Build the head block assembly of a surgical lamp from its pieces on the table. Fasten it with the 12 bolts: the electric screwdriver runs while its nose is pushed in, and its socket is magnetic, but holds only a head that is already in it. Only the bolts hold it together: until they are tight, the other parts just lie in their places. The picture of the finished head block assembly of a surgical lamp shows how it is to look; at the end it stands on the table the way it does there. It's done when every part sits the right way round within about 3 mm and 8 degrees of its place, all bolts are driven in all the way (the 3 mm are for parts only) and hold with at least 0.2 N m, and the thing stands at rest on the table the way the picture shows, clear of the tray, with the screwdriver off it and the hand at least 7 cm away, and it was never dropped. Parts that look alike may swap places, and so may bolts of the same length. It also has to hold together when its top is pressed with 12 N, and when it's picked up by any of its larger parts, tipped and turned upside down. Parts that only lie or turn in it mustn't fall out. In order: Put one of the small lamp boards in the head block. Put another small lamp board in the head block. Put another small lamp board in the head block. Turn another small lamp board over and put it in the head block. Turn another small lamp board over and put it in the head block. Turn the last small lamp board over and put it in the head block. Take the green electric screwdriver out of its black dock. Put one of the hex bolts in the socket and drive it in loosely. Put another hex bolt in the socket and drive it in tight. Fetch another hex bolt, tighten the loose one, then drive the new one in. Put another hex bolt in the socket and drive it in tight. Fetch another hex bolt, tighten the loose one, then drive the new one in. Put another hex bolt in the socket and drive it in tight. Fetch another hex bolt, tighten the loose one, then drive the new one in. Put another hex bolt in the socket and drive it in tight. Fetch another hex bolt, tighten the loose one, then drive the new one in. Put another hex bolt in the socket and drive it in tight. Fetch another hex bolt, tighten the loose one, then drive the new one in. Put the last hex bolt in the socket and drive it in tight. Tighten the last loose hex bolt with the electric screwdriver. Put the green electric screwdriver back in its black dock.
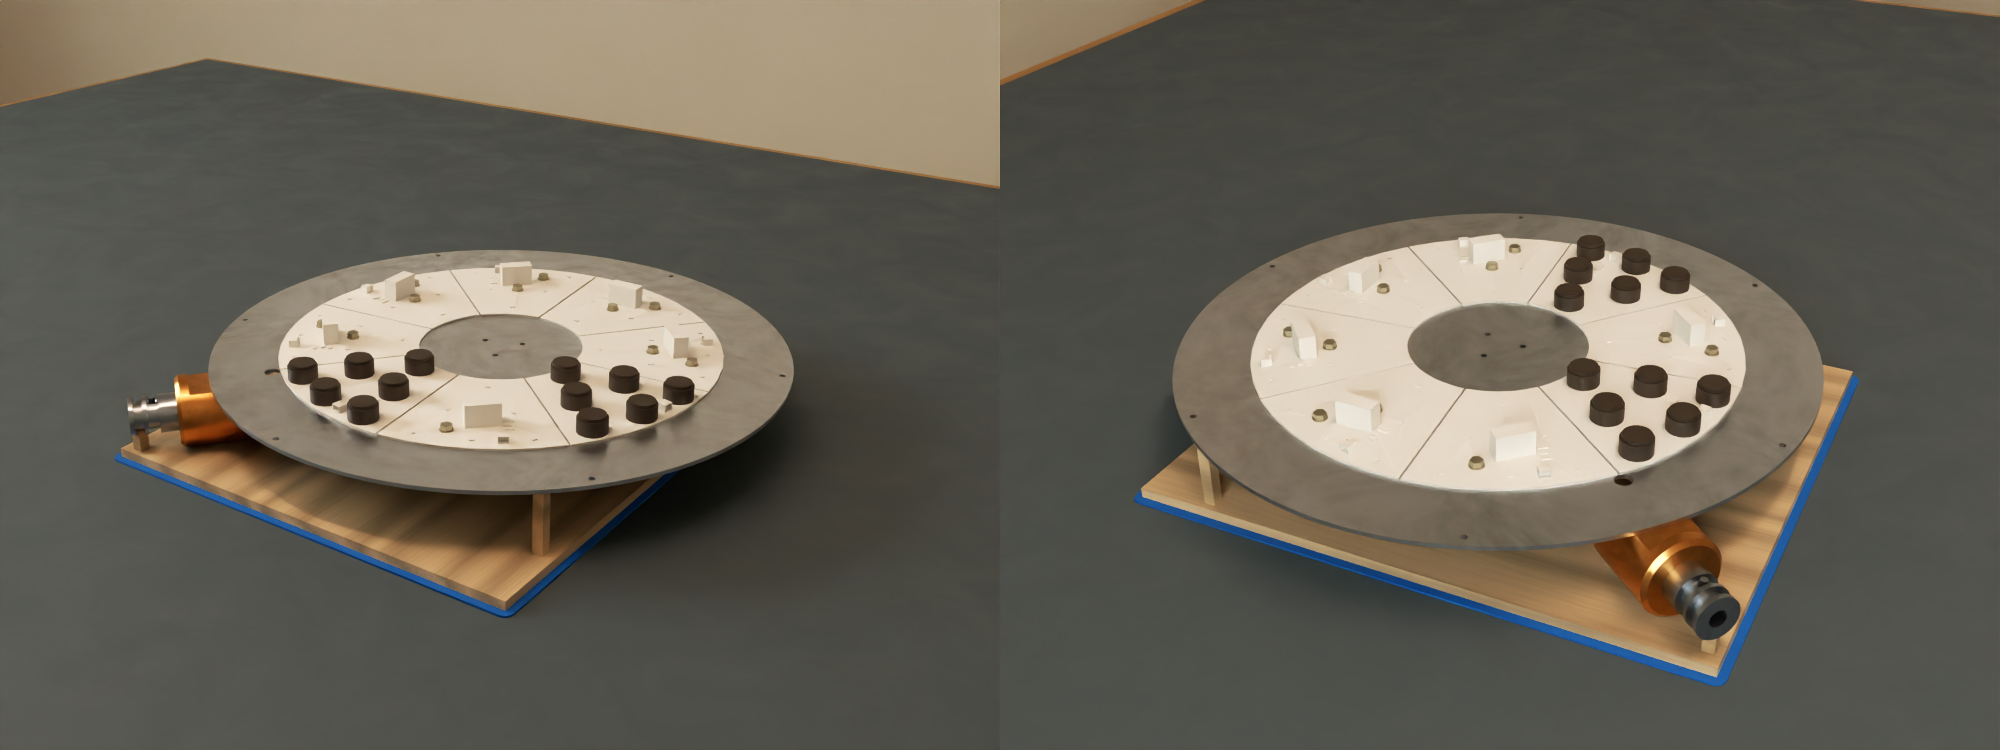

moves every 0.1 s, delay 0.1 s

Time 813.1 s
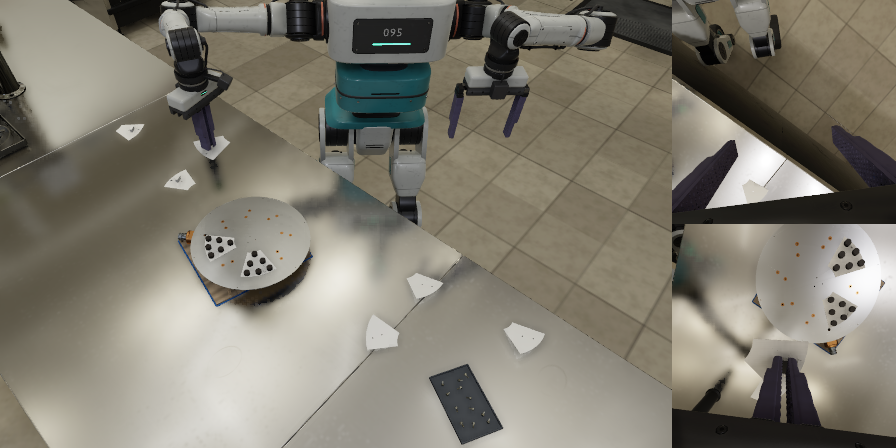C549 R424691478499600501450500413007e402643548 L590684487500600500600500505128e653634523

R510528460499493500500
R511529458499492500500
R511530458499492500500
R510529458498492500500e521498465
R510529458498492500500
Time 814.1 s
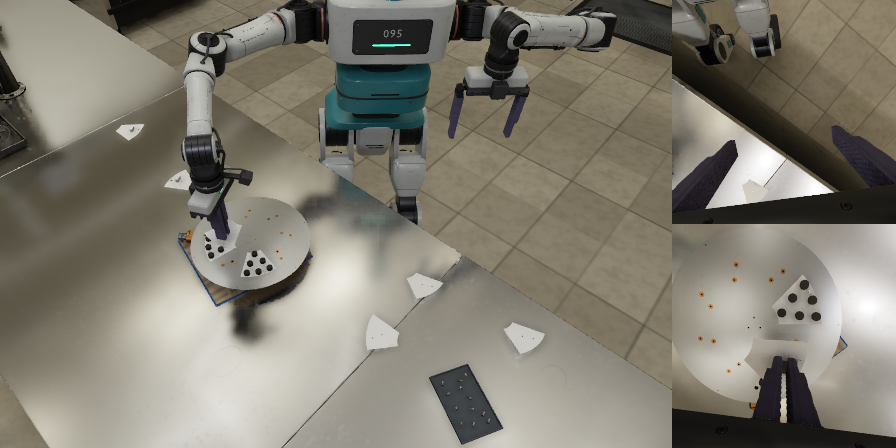C549 R435723433500600501477501403007e426645509 L590684486500600500600500505128e653634523

R504526481499496501500
R502523490
R500520496
R500515499
R500507500
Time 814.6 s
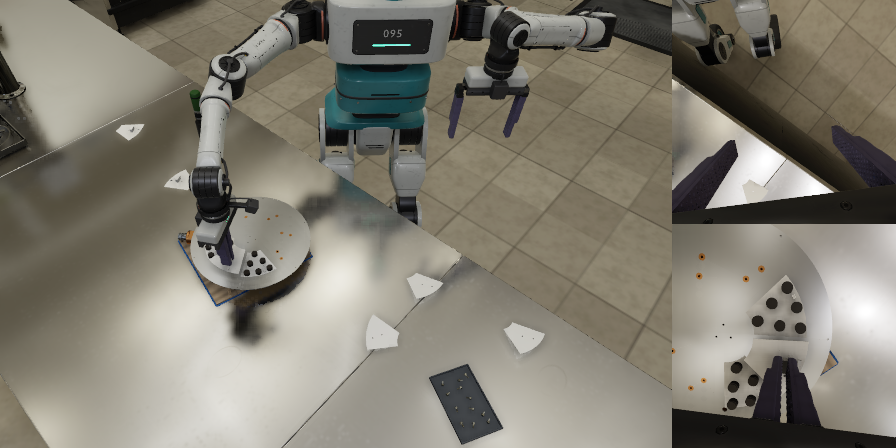C549 R436736426499600500481500402007e437654500 L590684487500600500600500505128e653634523

hold
hold
R500500500
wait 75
R500503500
R501505500
R501505500
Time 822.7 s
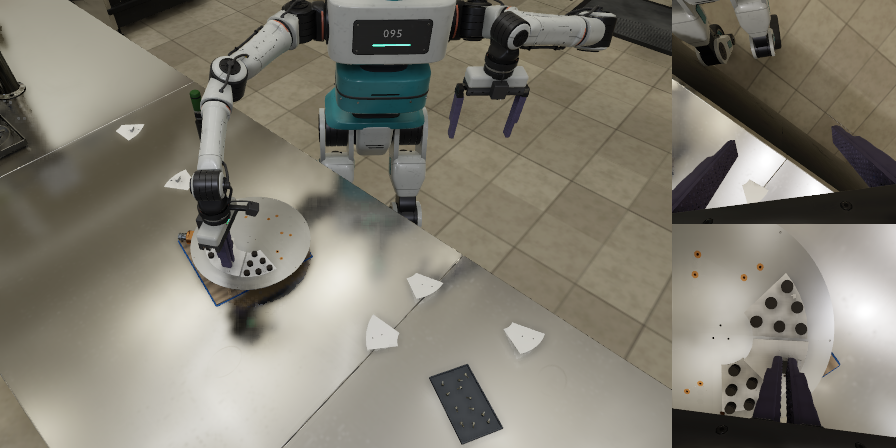C549 R436738427499600500481500402007e437655500 L590684487500600500600500505128e653634523

R500503500
R501502501
R501502502
hold
hold
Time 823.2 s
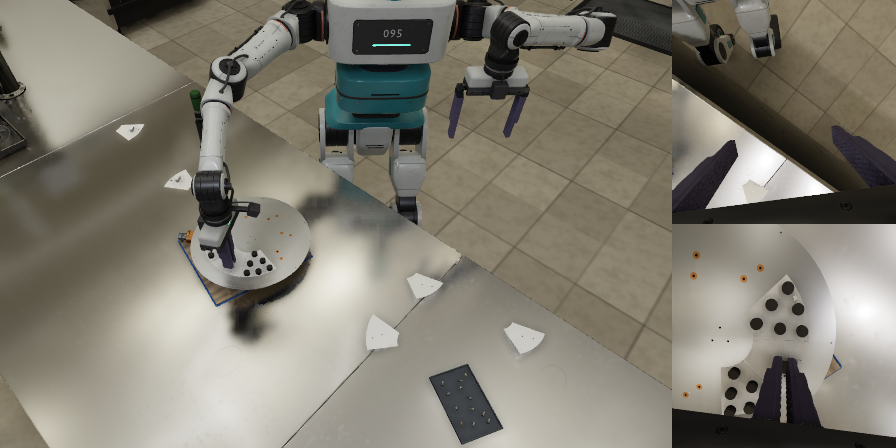C549 R437739427499600500481499402007e437656500 L590684487500600500600500505128e653634523

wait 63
R500502501501501500515
R500502501501501500506
R500502500500500500500
hold
R500496501
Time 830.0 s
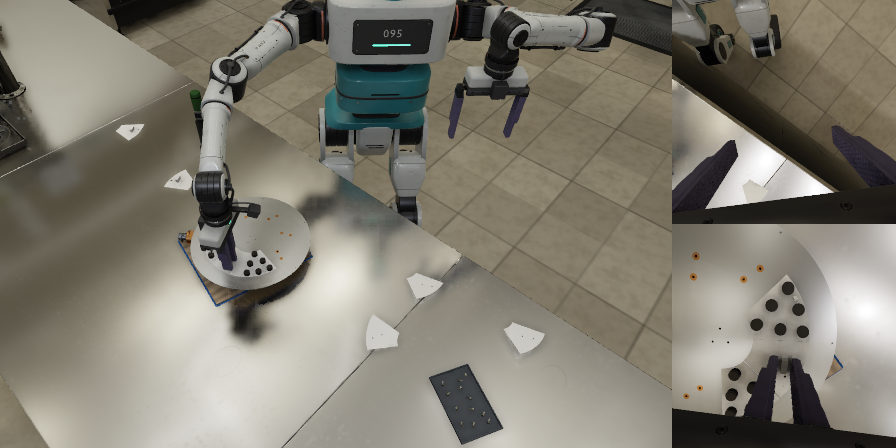C549 R437739427500600500480500402013e437656500 L590684487500600500600500505128e653634523

R500488500
R497482503500502500507
R493481511500506500500
R487485519500510500500
R483493526500514500500
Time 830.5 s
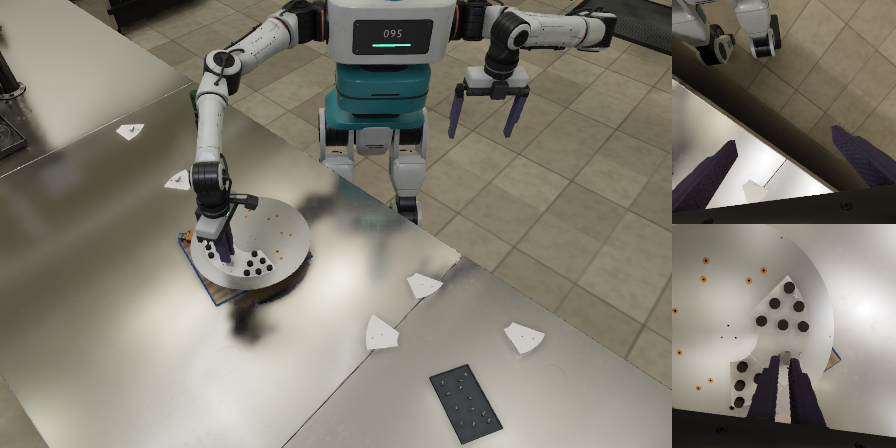C549 R436733429499600500476499403020e433652503 L590684486500600500600500505128e653634523

R481499530501516499500e469490526
R480501532501517499500 Le500498500
R480503532500518500500e473496529
R479504533501518500500
R480502532500518499500
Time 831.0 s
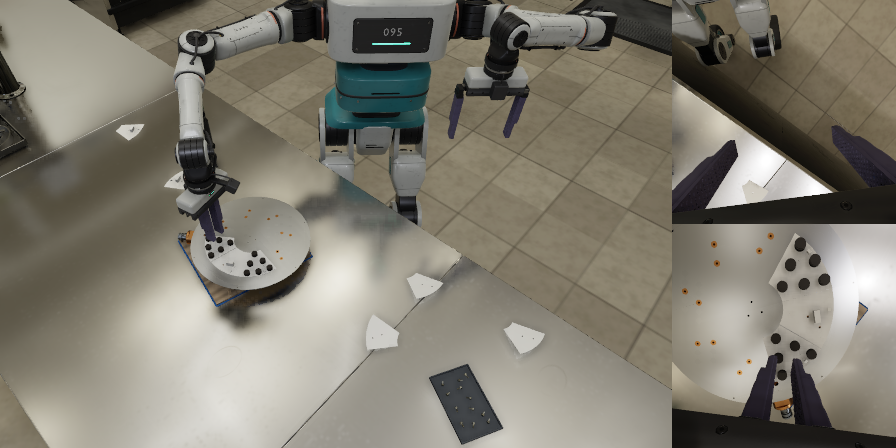C549 R425732445499600500448499415020e416648519 L590684487500600501600500505128e653634523

R479504533501518500500
R479503532501518500500
R479502532500518500500
R479502532500518500500
R480502532501518500500
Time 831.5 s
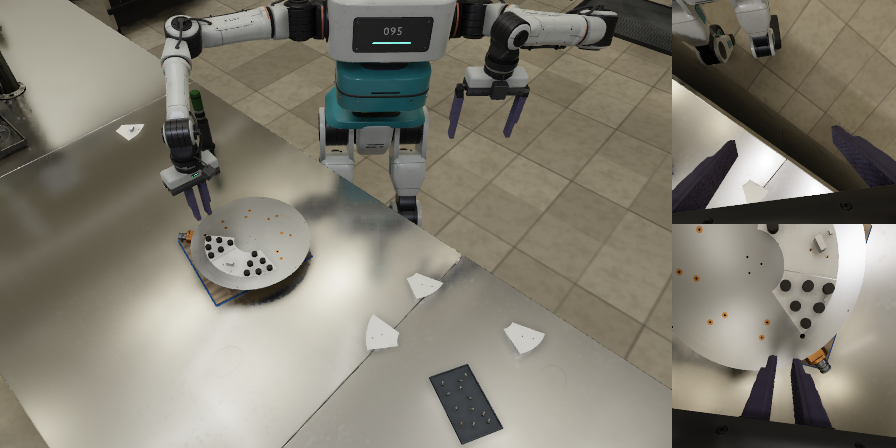C549 R414733463499600499422499438020e405648537 L590684486500600500600500505128e653633523

R480502531501518500500
R480502532500518500500
R480502532500518500500
R479503532501518500500e495511533
R479503532501518500500
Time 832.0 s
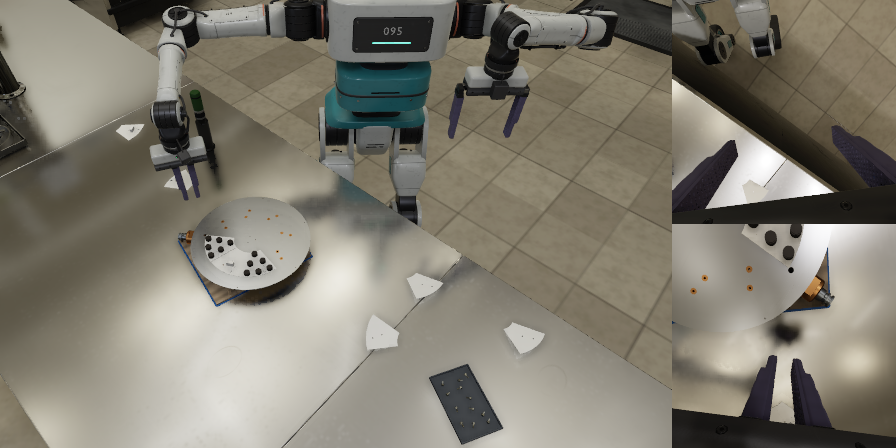C549 R403734481499600500405499469020e399652556 L590684487500600500600500505128e653633523

R479502533501518500500
R479502533500518500500e500510533
R480503533500518500500
R480504532500517500500
R481506530501516500500e504509525
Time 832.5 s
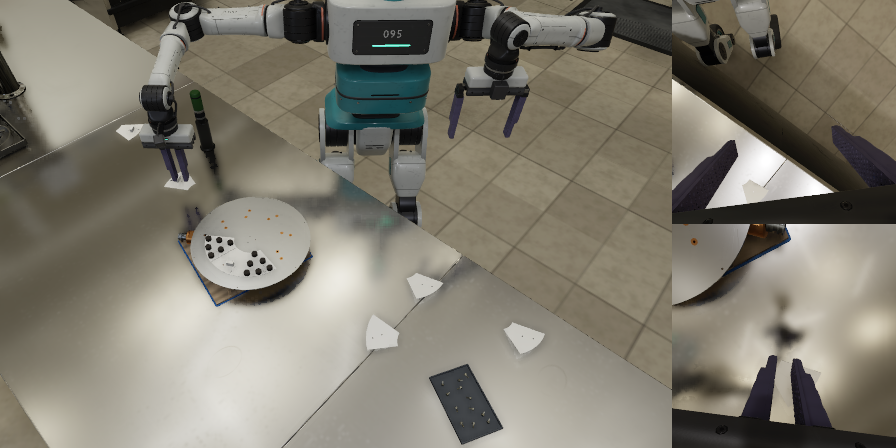C549 R391736500499600500400499504020e399658575 L590684487500600500600500505128e653634523

R484511525501514500500
R489515516500510500500
R494518510501505500500
R497518504
R499514500500500500500
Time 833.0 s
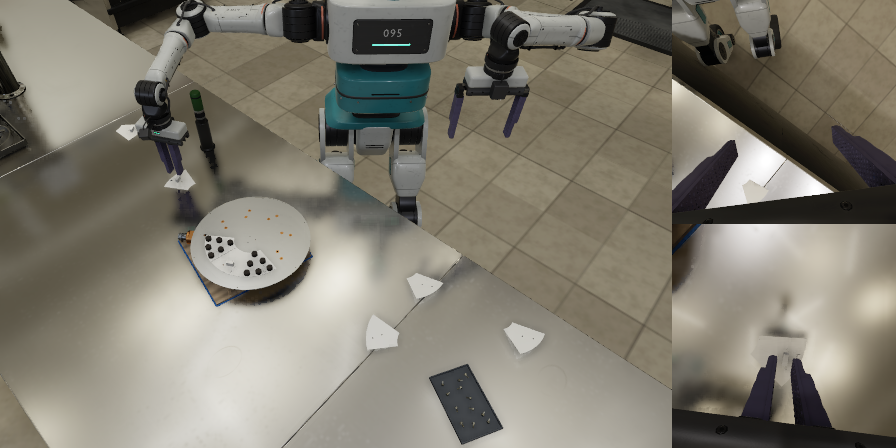C549 R384742512500600501403500526020e401661584 L590684487500600500600500505128e653634523

R500506500
hold
hold
hold
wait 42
R500503500
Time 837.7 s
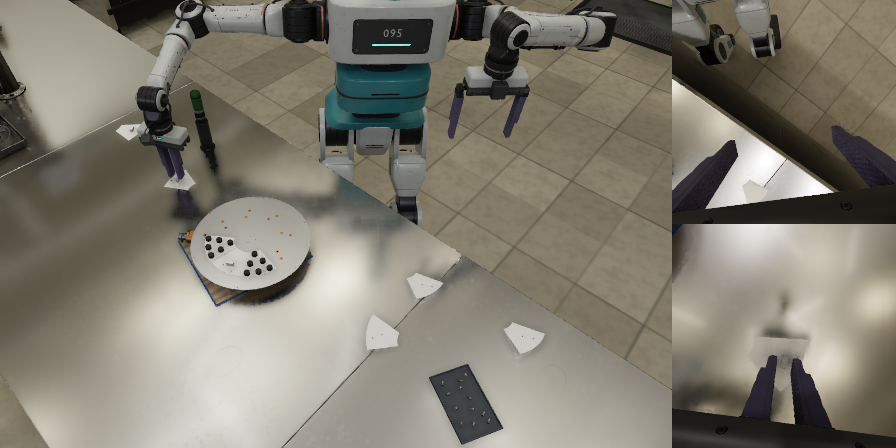C549 R384746512500600501403500526020e400660583 L590684487500600500600500505128e653634523

R500507500
R500508499
R500507499
R500504500
hold
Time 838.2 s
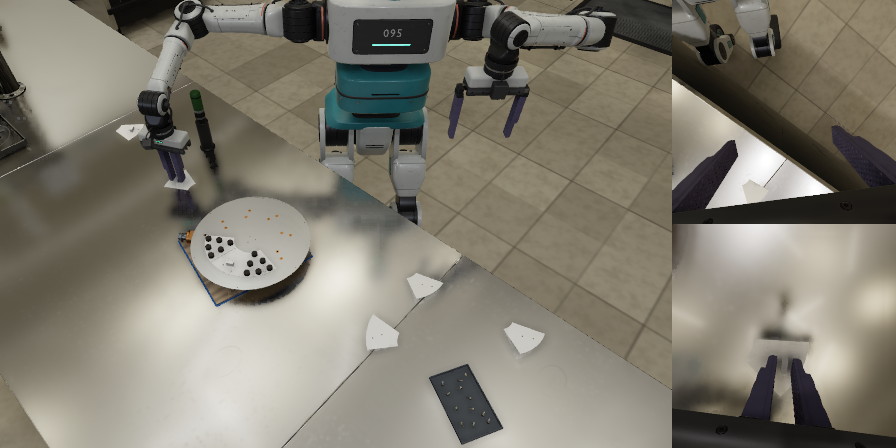C549 R384749512500600501403500526020e400660582 L590684487500600500600500505128e653634523

hold
R500500500500500500480
hold
hold
hold
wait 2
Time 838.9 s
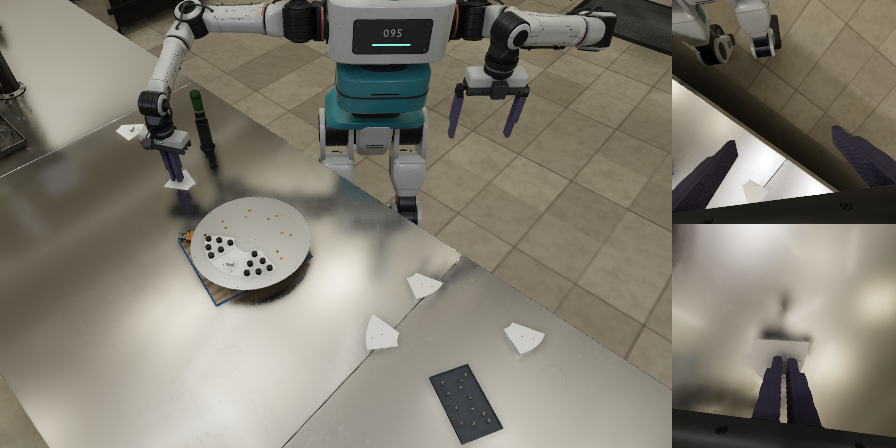C549 R384749512500600501403500526007e400660582 L590684487500600500600500505128e653634523

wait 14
R500497500
R500490500
R502482497e501504504
R508477491
R515478482500499500500
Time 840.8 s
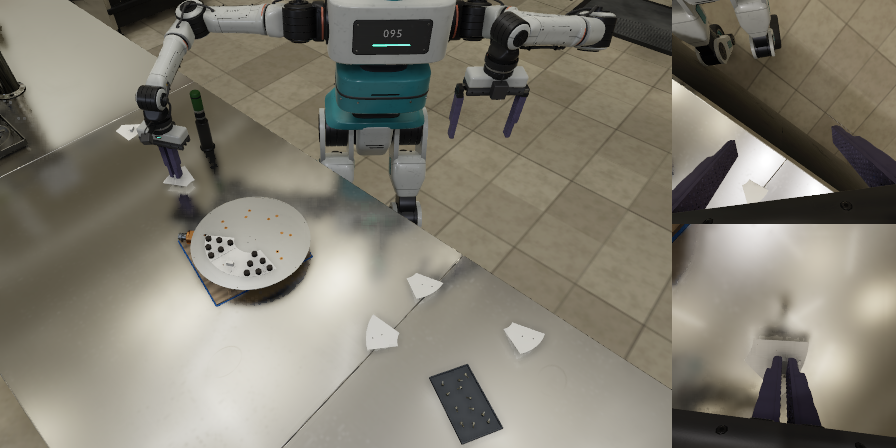C549 R384743511500600500403500526007e400661583 L590684487500600500600500505128e653634523

R523484472
R528489466500499500500
R531491463500498500500
R531492462
R531492461500499500500
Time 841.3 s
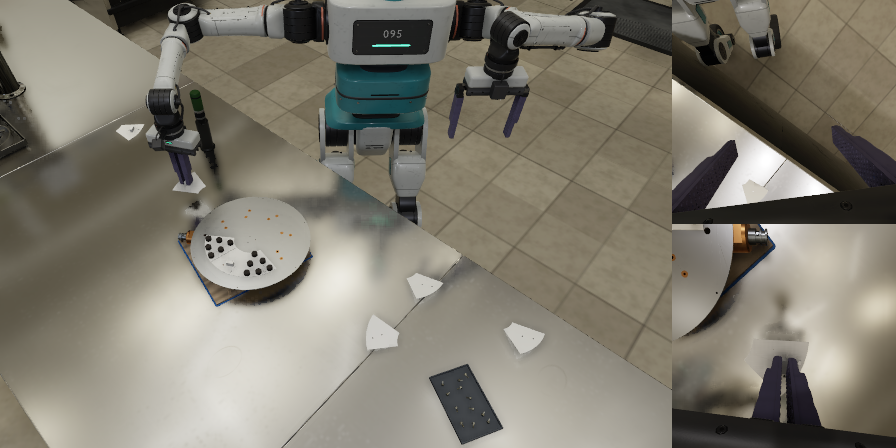C549 R398736493499600501403499523007e399657570 L590684487500600500600500505128e653634523

R530491461500498500500e504485458
R531491462
R531491463
R530491463499498500500e513487460
R528493464
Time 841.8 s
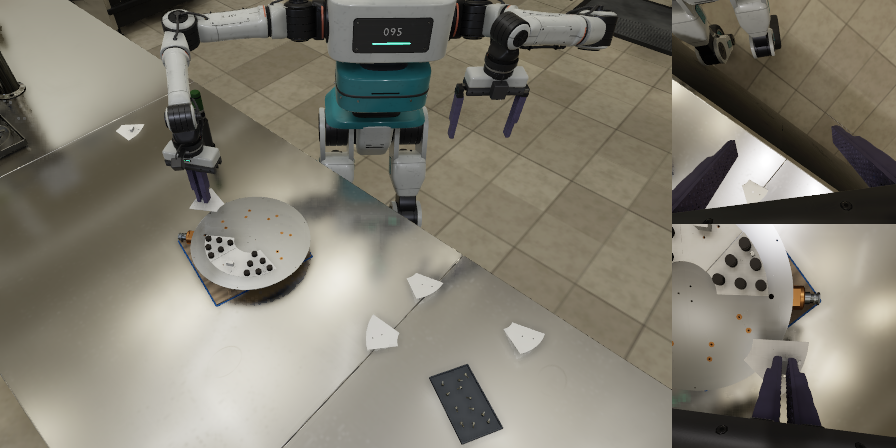C549 R415731472499600501402499521007e401650547 L590684487500600500600500505128e653633523

R524497469500499500500
R518505477500499499500
R511511485
R506515493
R503517498
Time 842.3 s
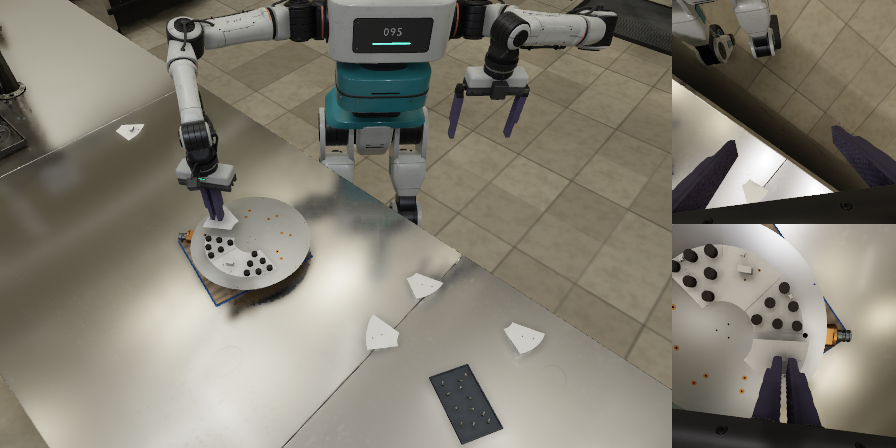C549 R425733459500600501402500519007e408647530 L590684486500600500600500505128e653633523

R500513499
R499506500
R500501500
hold
R500500500
hold
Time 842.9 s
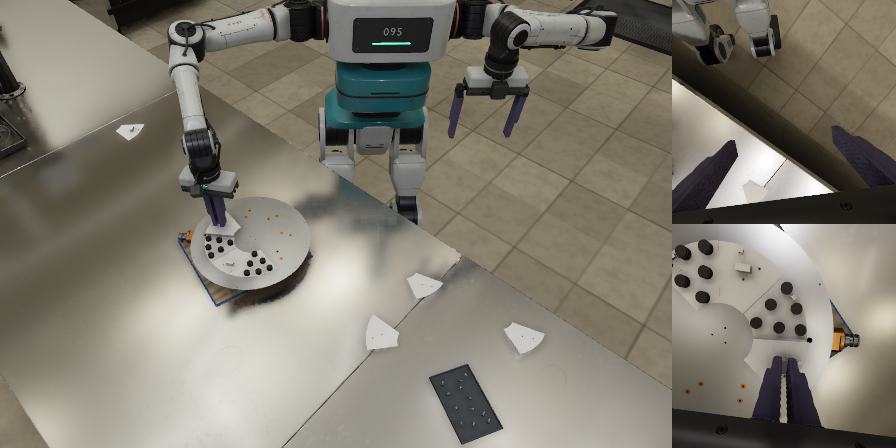C549 R426737458500600501402500519007e409648529 L590684487500600500600500505128e653633523

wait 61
R500503500
R500505500
R500505500
R500504500
R501502500
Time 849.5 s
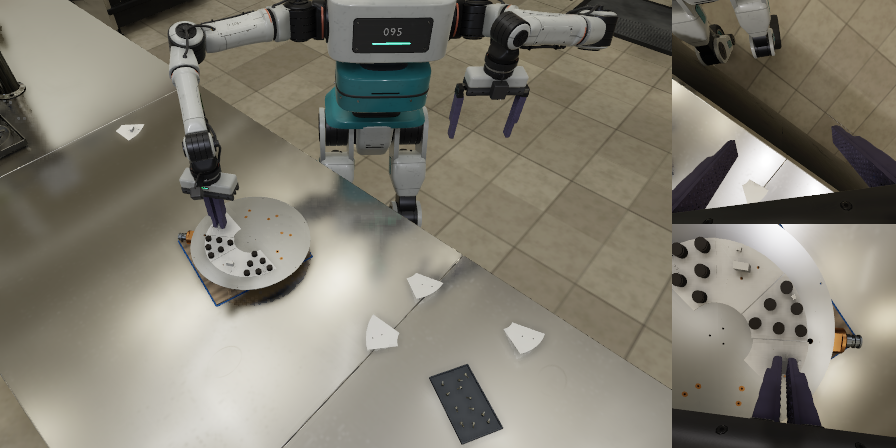C549 R426739458500600501402500519007e409649528 L590684487500600500600500505128e653633523

R502502499
hold
hold
hold
hold
hold
hold
hold
hold
hold
hold
hold
hold
hold
hold
hold
hold
hold
hold
hold
hold
hold
hold
hold
hold
hold
hold
R501502500
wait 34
R501502500500500500514
R501502500500500500506
hold
